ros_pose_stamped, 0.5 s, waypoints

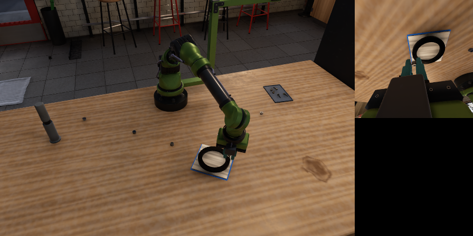R 488 93 97, -22 11 -97, -53 -85 3, 15. Camera 1023 -227 782, -74 19 -65, 26 96 -2
pose: {position: {x: 0.4880, y: 0.0931, z: 0.0974}, orientation: {x: -0.953, y: 0.276, z: 0.120, w: 0.021}}
gripper: {position: 0.0149}

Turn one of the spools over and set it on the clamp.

pose: {position: {x: 0.4763, y: 0.0443, z: 0.0696}, orientation: {x: -0.935, y: 0.245, z: 0.251, w: 0.044}}
gripper: {position: 0.0091}
